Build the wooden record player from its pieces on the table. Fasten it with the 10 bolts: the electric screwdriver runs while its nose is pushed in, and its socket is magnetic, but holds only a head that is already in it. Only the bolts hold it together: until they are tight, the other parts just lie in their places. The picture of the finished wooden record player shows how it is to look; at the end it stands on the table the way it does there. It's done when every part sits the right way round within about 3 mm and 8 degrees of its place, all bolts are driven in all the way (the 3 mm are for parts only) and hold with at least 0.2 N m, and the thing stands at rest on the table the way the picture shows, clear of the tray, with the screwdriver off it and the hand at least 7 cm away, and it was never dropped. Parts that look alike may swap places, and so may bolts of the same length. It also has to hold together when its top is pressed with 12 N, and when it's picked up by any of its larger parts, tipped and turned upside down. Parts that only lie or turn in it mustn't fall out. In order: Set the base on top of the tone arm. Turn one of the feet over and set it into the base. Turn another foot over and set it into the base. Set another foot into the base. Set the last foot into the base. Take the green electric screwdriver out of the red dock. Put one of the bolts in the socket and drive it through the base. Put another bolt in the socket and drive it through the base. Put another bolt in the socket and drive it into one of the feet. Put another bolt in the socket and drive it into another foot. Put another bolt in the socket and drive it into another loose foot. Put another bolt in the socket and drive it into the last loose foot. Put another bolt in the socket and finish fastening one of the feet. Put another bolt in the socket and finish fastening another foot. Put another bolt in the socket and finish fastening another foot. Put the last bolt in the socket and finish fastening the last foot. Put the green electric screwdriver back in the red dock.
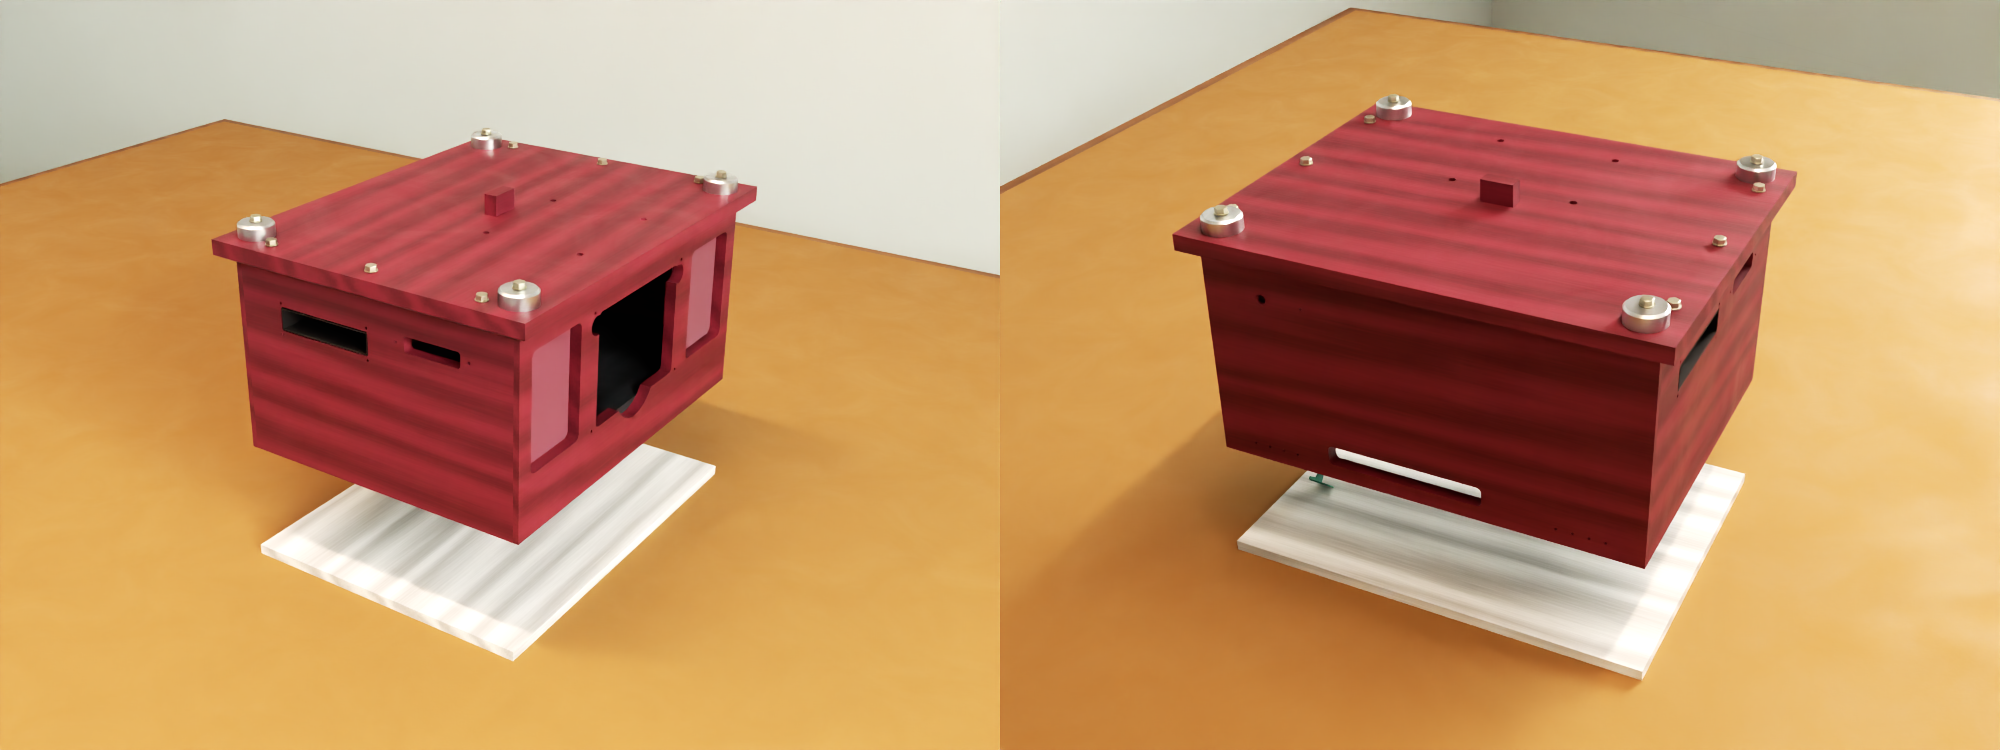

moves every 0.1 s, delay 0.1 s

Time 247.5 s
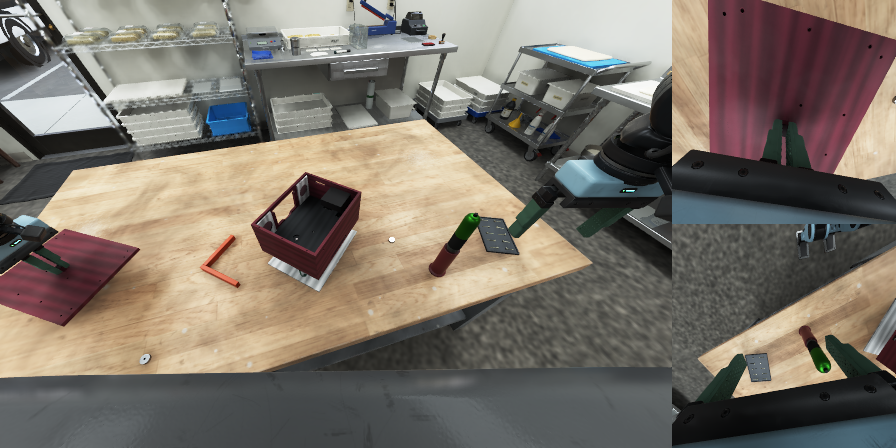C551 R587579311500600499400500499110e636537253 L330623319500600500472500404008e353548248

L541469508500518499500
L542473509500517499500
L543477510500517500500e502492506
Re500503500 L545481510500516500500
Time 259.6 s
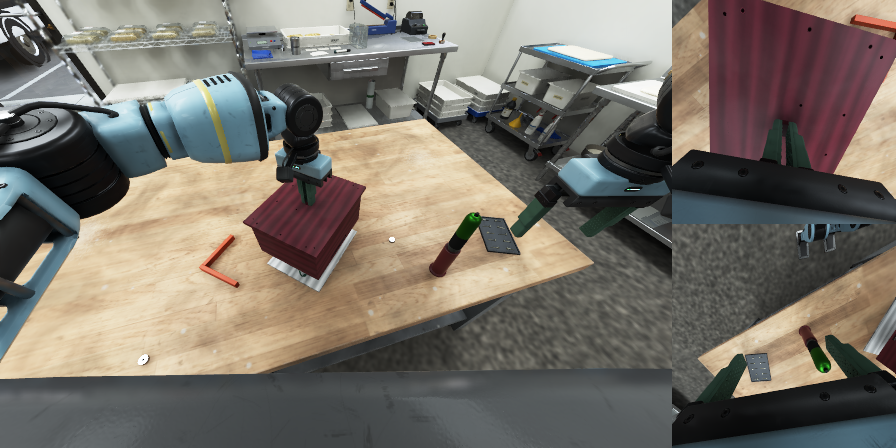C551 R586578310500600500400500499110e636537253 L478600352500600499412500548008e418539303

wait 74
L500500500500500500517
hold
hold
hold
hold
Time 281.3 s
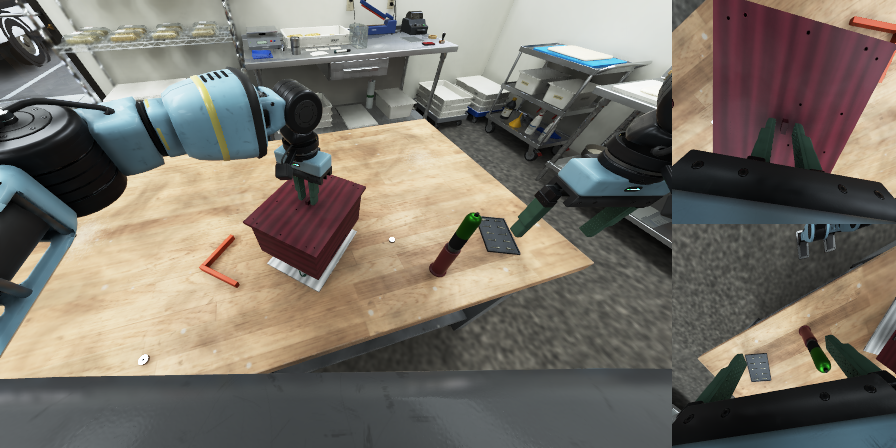C551 R586578310500600500400500499110e636537253 L478598351500600500412500548025e418538303

L471482479501491501500
L463489475500488500500e456489485
L460494471499487500500
L459497469499488500500
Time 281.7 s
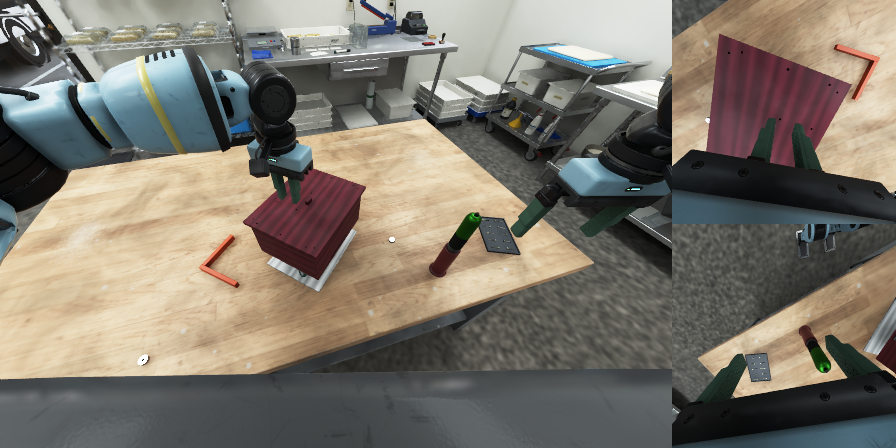C550 R586578310500600500400500499110e636537253 L467590343500600501407499536025e403532298

L459497470500489500500
L458500470499489500500e458499472
L458502470499490500500
L459503471499491500505
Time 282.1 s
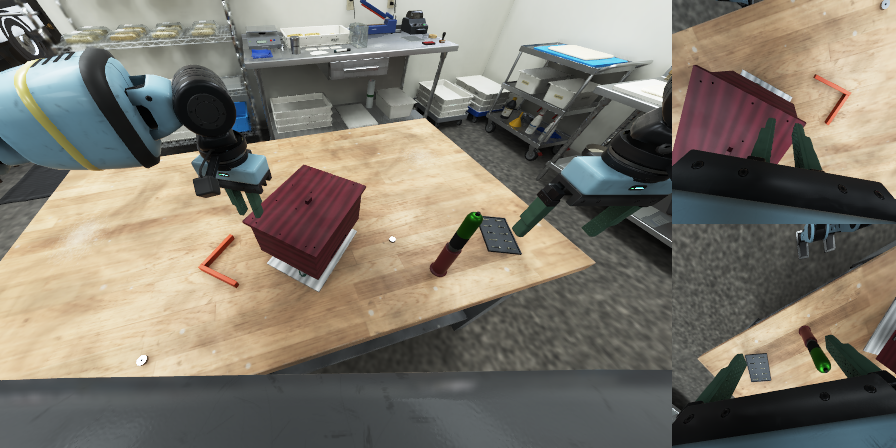C551 R587578310500600499400500499110e636537253 L449589329500600500402500519025e384532288

L458508470499491501500
L458504470500491500508
L458504469500492500500
L459503470499492500500e470505457
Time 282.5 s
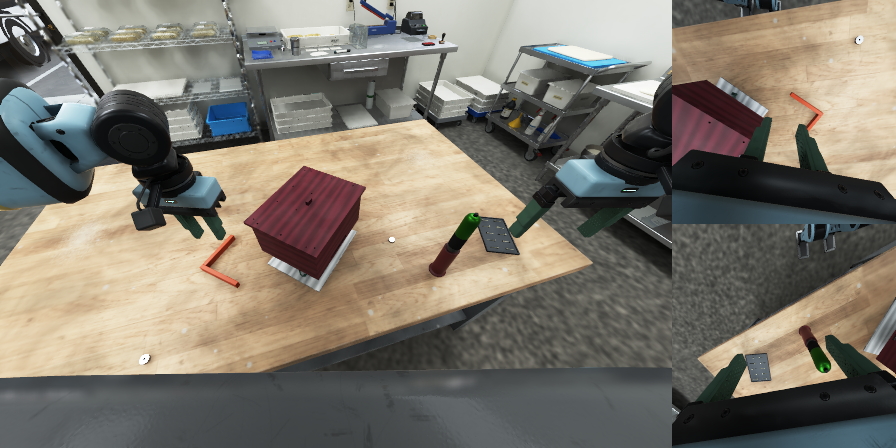C551 R586579310500600499400500499110e636538253 L431592317500600500400500506035e367536273

L460505471499492500500
L460507472500492501500
L460508471500492501500
L461511470499491500504
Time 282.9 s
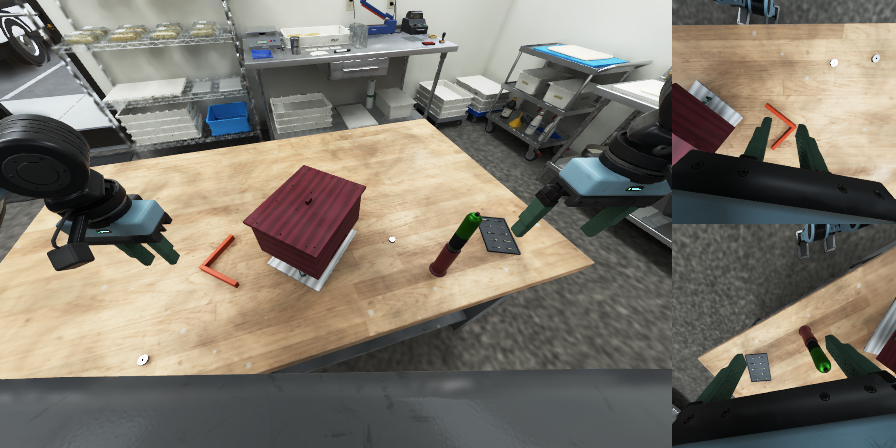C551 R586578310500600500400500499110e636537253 L413593304500600501400500493035e355539252

L461513470499491500500
L460514470499492500497
L461516472500492500500
L464517473500491501500
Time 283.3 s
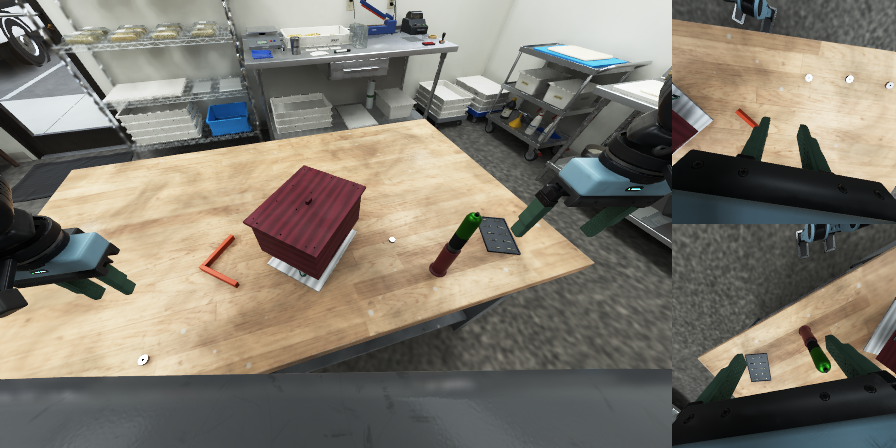C551 R586578310500600500400500499110e636537253 L396599291500600500402500480038e349545229

L465518473500491501500
L465519474500491500500e505512454
L464524474500491500500
L465529475500490500500
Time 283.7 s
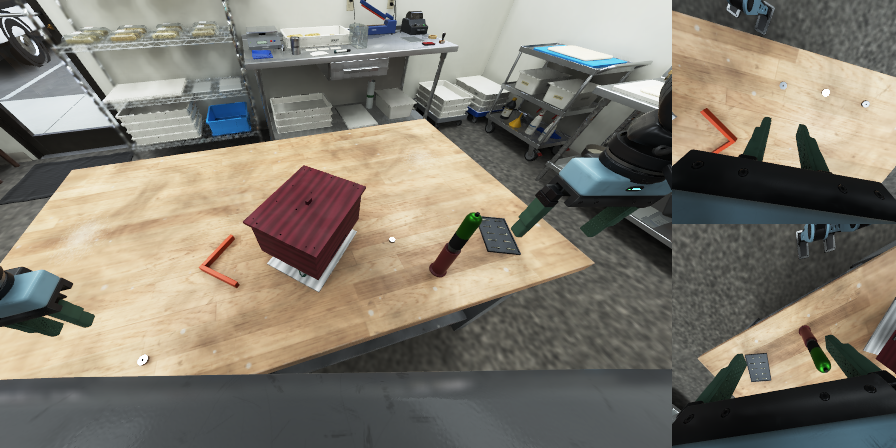C550 R586578310500600500400500499110e636537253 L380606278500600500405500467036e350550207

L468532477500490501500e509505469
Re500496499 L472535479500490501500
L477539483500492500500e505503485
L481542487500495500500
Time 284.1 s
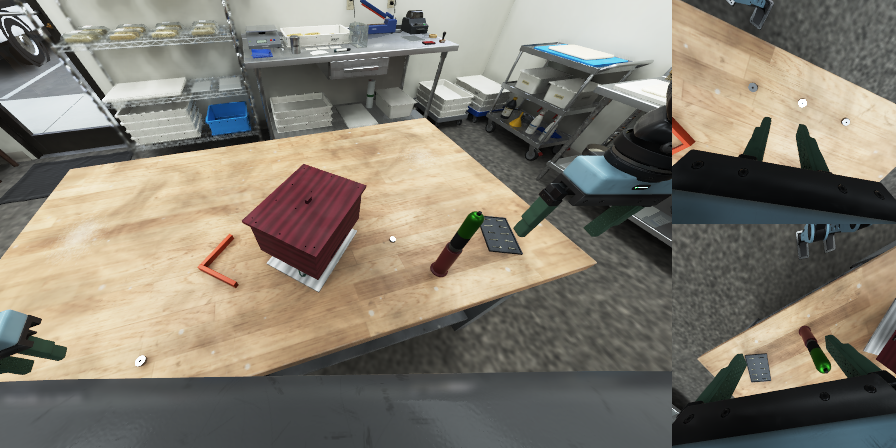C551 R587577309500600499400500499110e636537252 L366619268500600500411500454036e354551193

L486543489500497500500e500503500
Re500503501 L490539491500498501500
L493528494e499501505
Re500502501 L496517496
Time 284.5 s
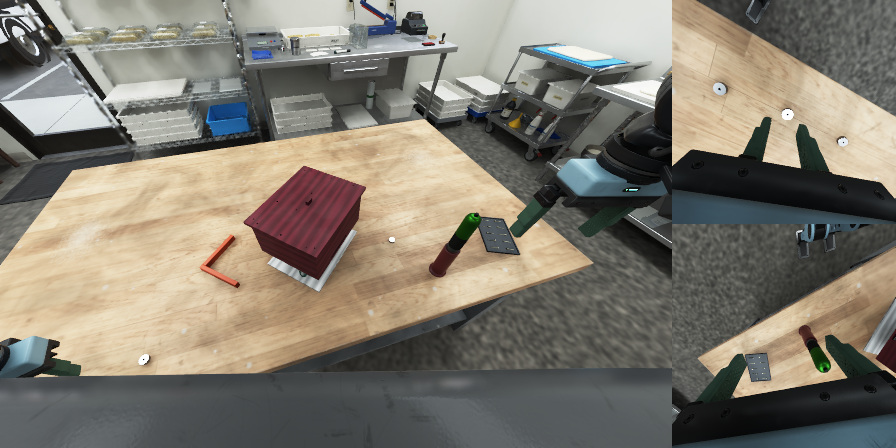C550 R586578310500600500400500499110e636537253 L360639264500600499414500449036e354554193

L499506499
Le500501499
hold
L500500500
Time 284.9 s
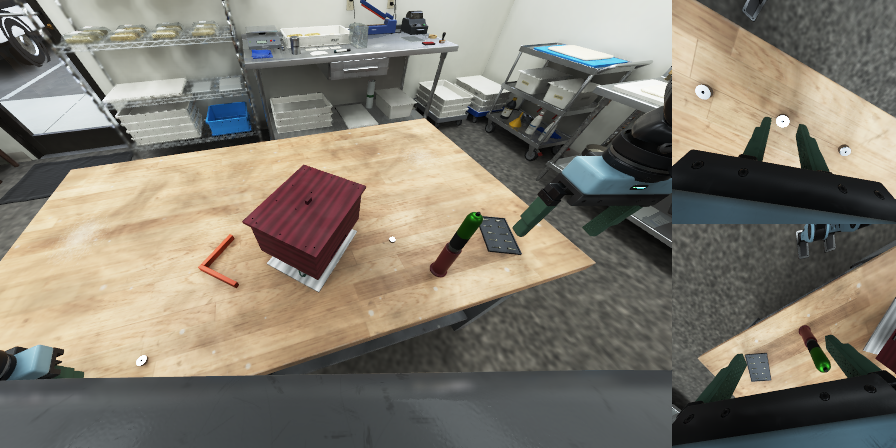C550 R586577310500600500400500499110e636536252 L359642262499600500414499449036e354552194

hold
hold
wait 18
L500500500500499500503
L500502500
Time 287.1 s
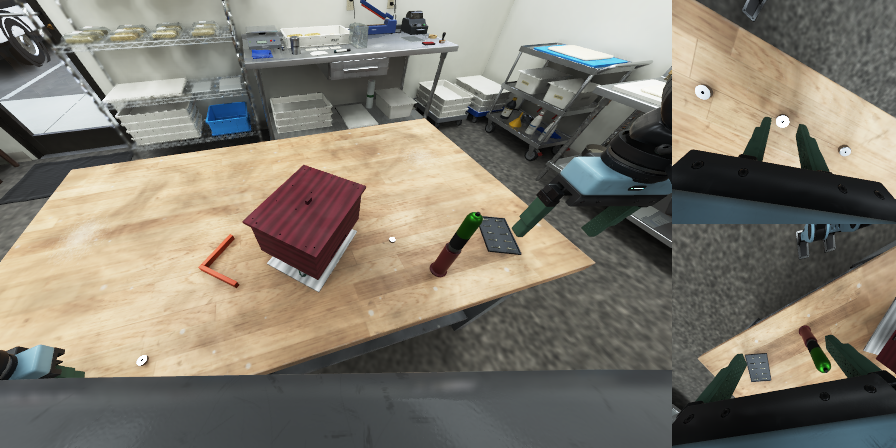C550 R586578310500600500400500499110e636536252 L359643262499600500414499448036e354552194

L500505501500500500495
L500506501500501500493e497496506
Re500501500 L500506500
L500506501e498495507
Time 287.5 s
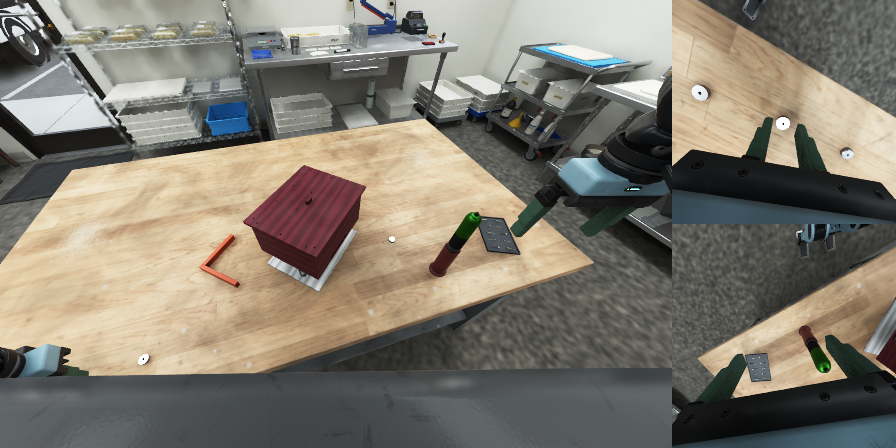C550 R586578310500600500400500499110e636537253 L359646263499600500414499449032e353553196

L500507500
L501504502
L500505501
L500506501500500499500e498496507
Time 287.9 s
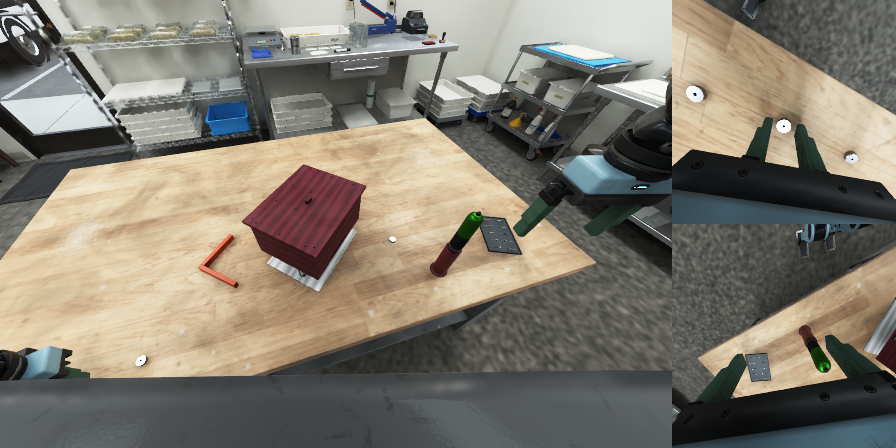C550 R586577309500600500400500499110e636536252 L359647262499600500414499449032e352550197

L500506500
L500506500
L500506500
L500506499e498496506
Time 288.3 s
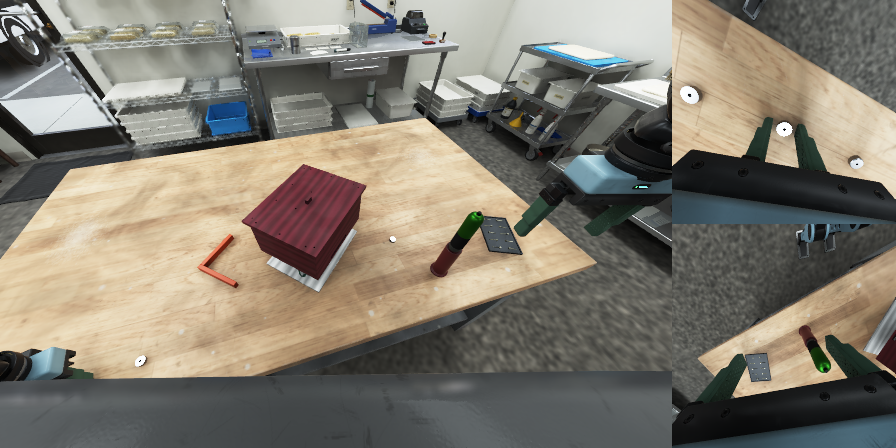C550 R586577309500600500400500499110e636536252 L359649262500600500414500449032e352549200

L500500500e500500500
hold
hold
R500498500
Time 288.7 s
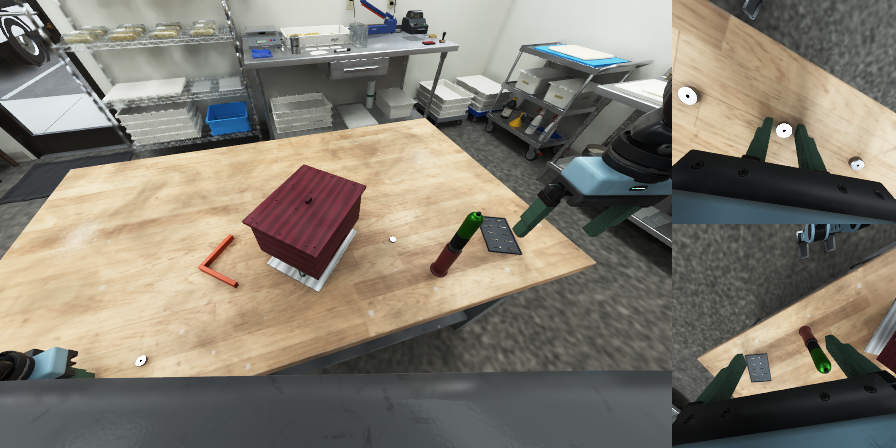C551 R587577309500600499400500499110e636537252 L359649262500600499414500449032e352549200

hold
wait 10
L499498500
L498496500
hold
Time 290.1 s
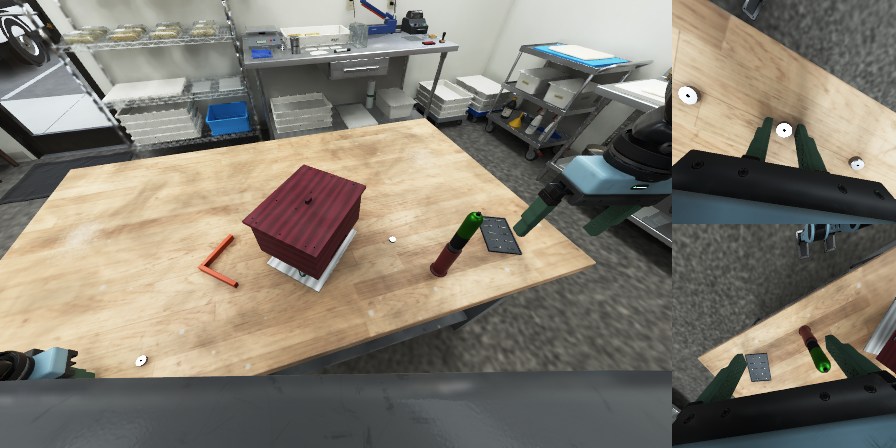C551 R586577309500600500400500499110e636536252 L359649263500600500414500449032e352549200

L500499500
hold
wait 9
L500500500500500500468
hold
